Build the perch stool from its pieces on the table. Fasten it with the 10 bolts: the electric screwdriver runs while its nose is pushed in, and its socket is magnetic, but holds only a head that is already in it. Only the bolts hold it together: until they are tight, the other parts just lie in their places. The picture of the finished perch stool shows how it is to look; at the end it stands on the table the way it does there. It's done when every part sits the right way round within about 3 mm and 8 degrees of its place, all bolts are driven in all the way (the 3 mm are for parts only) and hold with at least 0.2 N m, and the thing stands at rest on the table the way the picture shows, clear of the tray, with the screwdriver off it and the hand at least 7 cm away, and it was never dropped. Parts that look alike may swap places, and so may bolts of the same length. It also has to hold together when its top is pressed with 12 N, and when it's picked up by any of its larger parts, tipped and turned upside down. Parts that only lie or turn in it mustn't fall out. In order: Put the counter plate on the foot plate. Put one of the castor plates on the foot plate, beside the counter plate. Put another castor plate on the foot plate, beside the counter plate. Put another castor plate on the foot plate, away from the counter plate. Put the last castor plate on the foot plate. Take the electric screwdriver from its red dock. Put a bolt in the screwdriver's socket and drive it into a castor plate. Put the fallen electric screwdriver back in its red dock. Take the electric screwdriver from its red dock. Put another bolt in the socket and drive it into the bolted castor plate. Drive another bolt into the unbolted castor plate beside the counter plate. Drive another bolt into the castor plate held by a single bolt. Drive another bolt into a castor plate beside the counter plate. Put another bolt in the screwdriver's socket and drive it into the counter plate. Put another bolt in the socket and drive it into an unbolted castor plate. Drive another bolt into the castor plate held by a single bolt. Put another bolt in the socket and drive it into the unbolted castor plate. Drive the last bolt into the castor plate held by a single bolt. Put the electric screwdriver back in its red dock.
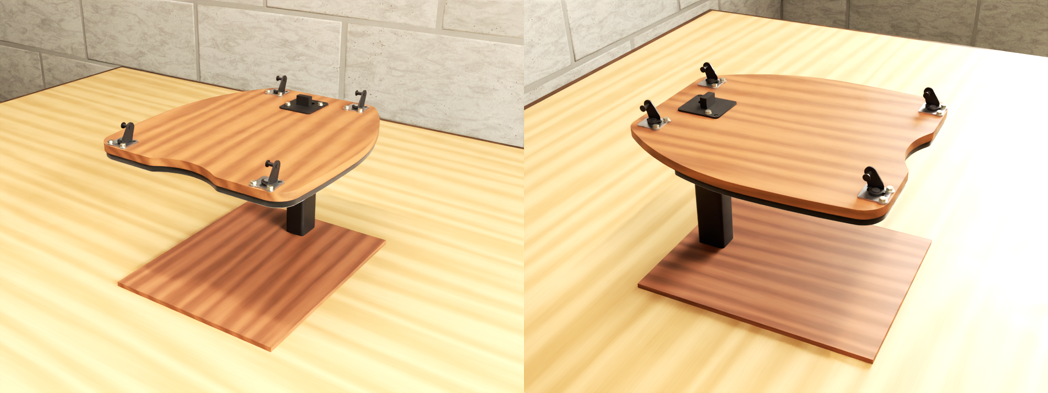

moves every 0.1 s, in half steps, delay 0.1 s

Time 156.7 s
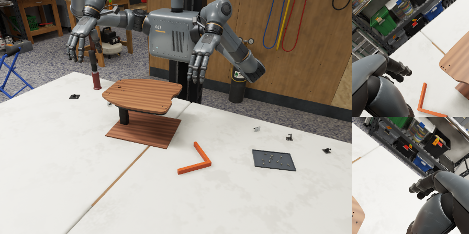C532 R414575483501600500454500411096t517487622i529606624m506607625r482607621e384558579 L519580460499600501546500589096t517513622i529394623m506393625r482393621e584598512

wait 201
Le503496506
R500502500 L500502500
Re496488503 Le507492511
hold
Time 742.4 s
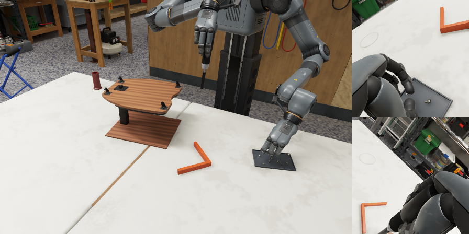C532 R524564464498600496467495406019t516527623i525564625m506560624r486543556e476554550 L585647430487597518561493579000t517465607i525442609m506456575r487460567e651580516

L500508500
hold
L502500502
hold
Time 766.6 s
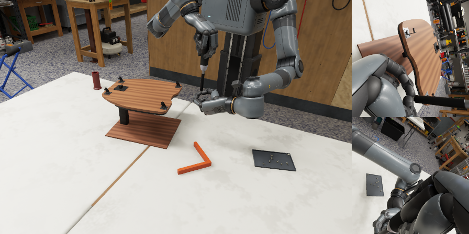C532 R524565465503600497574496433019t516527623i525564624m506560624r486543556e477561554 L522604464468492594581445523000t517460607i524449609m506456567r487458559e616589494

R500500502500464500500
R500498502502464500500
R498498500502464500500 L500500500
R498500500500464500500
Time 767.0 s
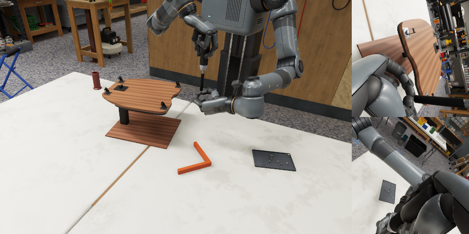C532 R524565465504600498590496456019t516527623i525564624m506560624r486543556e477557551 L522604464468492594581445523000t517460607i524449609m506456567r487458559e616589494

R500500500500464500500
R500500502502466500500 Lt502496498
R498500502502466500500
R498500500500466500500
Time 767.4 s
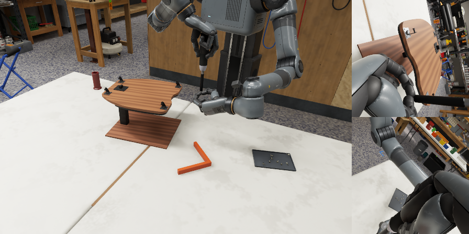C532 R523566465504600499598496482019t516527623i525564624m506560624r486543556e479552546 L522604464468492594580445523000t517460607i524449609m506456567r487458559e616589494

R500500500500480500500
hold
hold
hold
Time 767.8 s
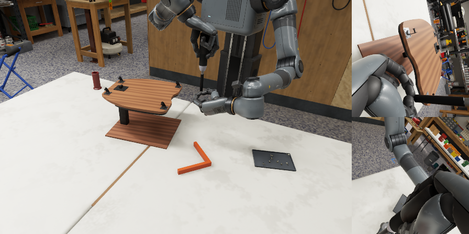C532 R523566465504600499600496491019t516527623i525564624m506560624r486543556e480551545 L522604464468492594580445523000t517460607i524449609m506456567r487458559e616589494

Re531524492
hold
L502502500t502497499i500503499
L500504500
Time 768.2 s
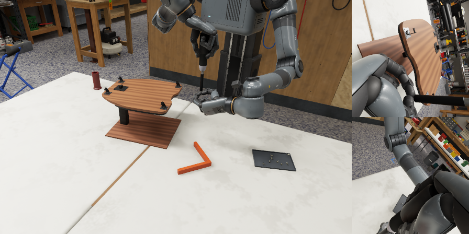C532 R523566465504600499599496491019t516527623i525564624m506560624r486543556e484554544 L522604464468492594581445523000t517460607i524449609m506456567r487458559e616588494

L500506502i500502499m500500501r500500501
L500510502t501498499
L500512502t501499499m500500502r500501502
R502494500 L500512500m500500502r500501502
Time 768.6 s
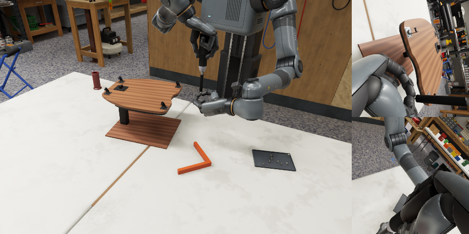C532 R523566465504600499599496491019t516527623i525564624m506560624r486543556e484554544 L522606464468492594580445523000t518460607i524449609m506456568r487459560e616589495

L500510500t500499499m500500502
L502506502m500500502r500500502
L502502502
hold
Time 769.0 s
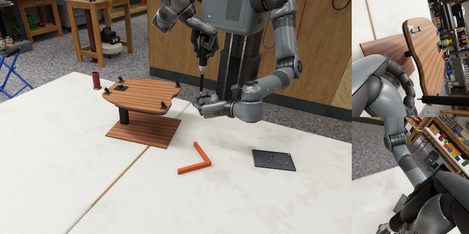C532 R523566465504600500599496491019t516527623i525564624m506560624r486543556e484554544 L522608464468492594581445523000t518460607i524449609m506456570r487459563e616589495

L500500500
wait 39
R500496502
R493484505e486488502 Lt500501500i500499500m500500502r500500501
R483474510500504500500e467478508 L500502502t499503500i500495500m500500503r500501503
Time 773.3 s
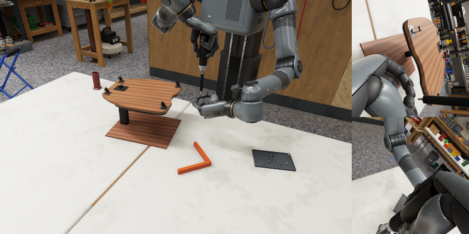C532 R523565466504600500599496491019t516527623i525564624m506560624r486543556e483553544 L522608464468492594581445523000t518460607i524449609m506456571r487459563e615589495

R463474520500512500500t507535486e449478524 L504514500t500505500i501493500m500500504r500501504
R444478529502518498500 L509528495496502501500m500500503
R429484537502520498500e450506546 L513530490485508504500t500503500
R420488542502520498500 L520528482473514505500
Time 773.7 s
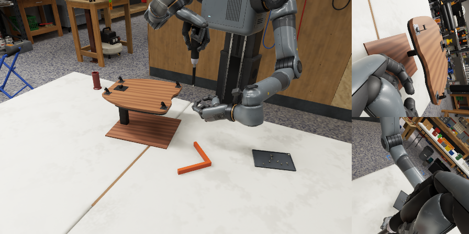C532 R511560471504600500598496479019t517527623i525564624m506560624r486543556e472551551 L524613463470496595582448523000t518465607i525443609m506456575r487460567e615589493

R416486542502520500500 L529528475469516504500
R414488542502520500500 L536526472469516506500
R416492544502520500500t505536486 L540526471469516506500
R414494544502520500500e460496560 L540526469469516506500
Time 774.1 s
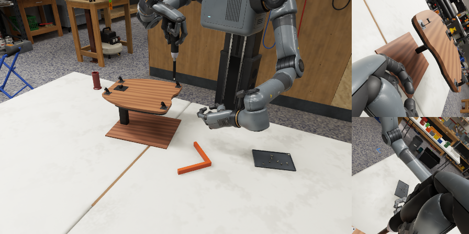C532 R492558481505600500593496464019t517527623i525564624m506560624r486543556e463554563 L532620457482518597587457524000t517465607i525442609m506456575r487460567e614586488

R412494541502520500500e458484563 L540526467469518506500
R414492542502520498500 L538524466469518506500
R416492542502520498500 L540526467467516504500
R418496540502520500500 L542524469467516506500
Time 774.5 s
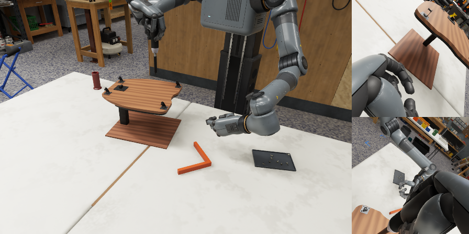C532 R473557490506600500586495450019t516527623i525564624m506560624r486543556e456552576 L541626449493540591592467522000t517465607i525442609m506456575r487460567e615582484

R423502537502520500500 L544522469469516506500
R427508537502520500500 L544520469469516506500
R431514536502520500500 L542518467469516506500
R433518534502520500500 L542516469469516504500
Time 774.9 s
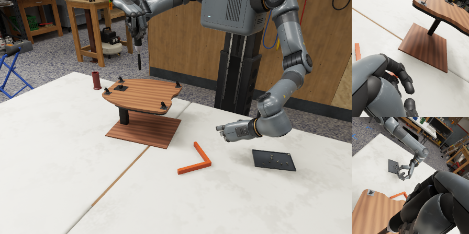C532 R457559498506600500577496437019t516527624i525564624m506560624r486543556e453553586 L551632442501561580596476517000t517465607i525442609m506456575r487460567e618579482

R442518529502520500500 L546514471469516504500
R455516525500518500500 L550514474469516506500
R468518518500516502500 L554514472469516506500
R480520512502512502500 L556512475469516506500
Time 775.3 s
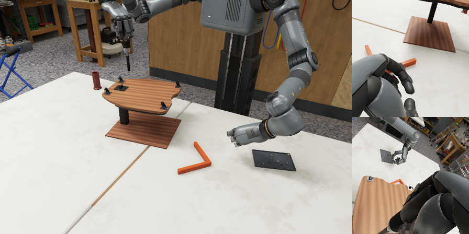C532 R446564503506600500568496426019t516527624i525564624m506560624r486543556e453554593 L562635435507578562598484510000t517465607i525442609m506456575r487460567e623578482

R493512507 L554510474469516506500
L554512474469516506500
L553510476469516506500
R500496500 L553510480469516506500
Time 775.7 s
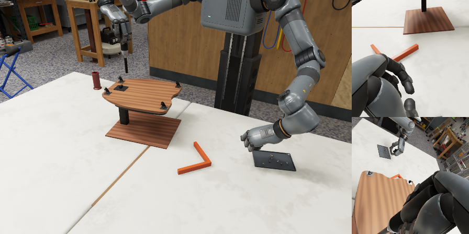C532 R445566504506600501566497425019t516527624i525564624m506560624r486543556e453555594 L574638429509591541599490501000t517465607i525442609m506456575r487460567e631577485

L547510482469516504500
L542512485469516504500
L536514486469516506500
L532516488471516506500
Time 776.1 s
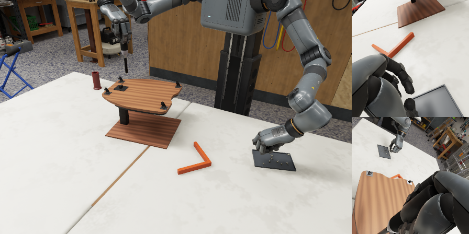C532 R445566504505600501566497425019t516527624i525564624m506560624r486543556e453555594 L583641424508598517599493491000t517465607i525442609m506456575r487460567e638576490

L525518493471516506500
L518520498469516506500
L510520501475512505500
L504516502483508504500
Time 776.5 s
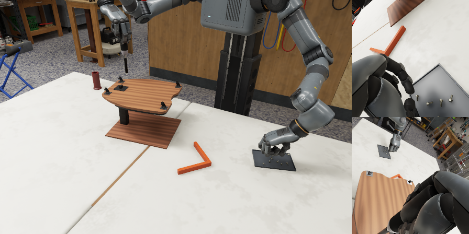C532 R445566504505600501566497425019t516527624i525564624m506560624r486543556e453555594 L587646423505600495598495481000t517465607i525442609m506456575r487460567e643577496

L502510502490506501500
hold
hold
L500500500
hold
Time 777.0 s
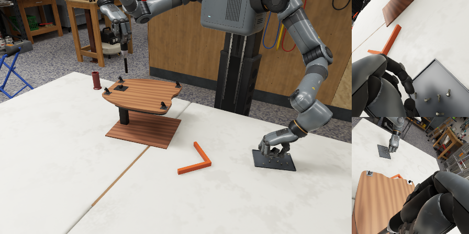C532 R445566504505600501566497425019t516527624i525564624m506560624r486543556e453555594 L587647422504600491597494479000t517465607i525442609m506456575r487460567e644578497

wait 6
Rt507536485
hold
hold
Rm500489495
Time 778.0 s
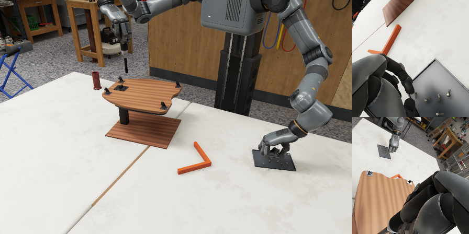C532 R445566504505600501566497425019t516527624i525564624m506560624r486543556e453555594 L587647422504600491597494479000t517465607i525442609m506456575r487460567e643578497

hold
hold
hold
hold
hold
hold
hold
hold
hold
Rt506536486
hold
Rt506536485
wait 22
Rt505536486
hold
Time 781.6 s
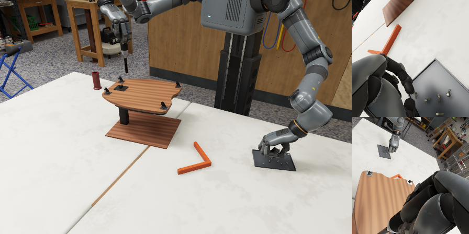C532 R445566504505600501566497425019t516527623i525564624m506560624r486543556e453555594 L587647422504600491597494479000t517465607i525442609m506456575r487460567e644578497

hold
Rt507536485
hold
hold
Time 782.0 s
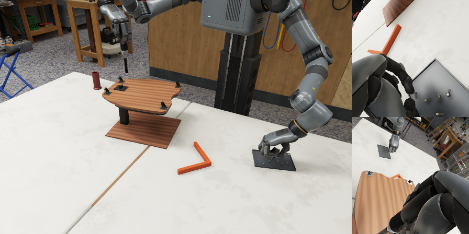C532 R445566504505600501566497425019t515527623i525564624m506560625r486543556e453555594 L587647422504600491597494479000t517465607i525442609m506456575r487460567e644578497

hold
hold
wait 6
R494504503
R483512508
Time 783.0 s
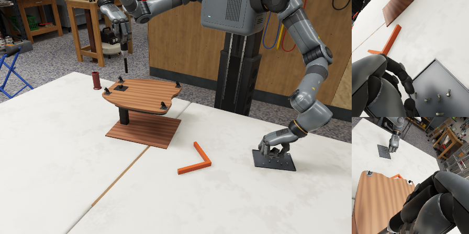C532 R444566504505600501566497425019t515527623i525564624m506560625r486543556e453555594 L587647422504600491597494479000t517465607i525442609m506456575r487460567e644578497

R481518508
R490520503498500500500
R498516498t508536485
R500510496
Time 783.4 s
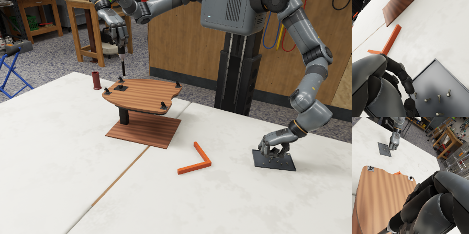C532 R441571505506600500566496425019t515527624i525564624m506560624r486543556e453556595 L587647423504600491597494479000t517465607i525442609m506456575r487460567e643578497

R500504496
R500502498
Rt506536485
R502500502
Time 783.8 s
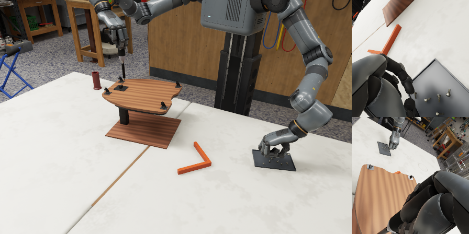C532 R441572504506600500566496425019t517527624i525564624m506560624r486543556e454556595 L587647422504600491597494479000t517465607i525442609m506456575r487460567e644578497

hold
hold
hold
hold
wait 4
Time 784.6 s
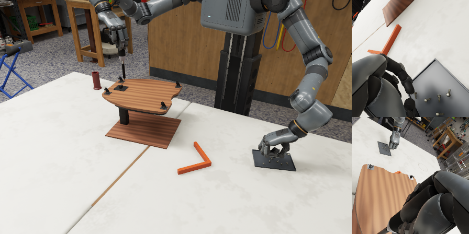C532 R441572504506600500566496425019t516527624i525564624m506560624r486543556e454557595 L587647422504600491597494479000t517465607i525442609m506456575r487460567e644578497

hold
R500498500
R500500502
R500500502
R500500500
R500502500
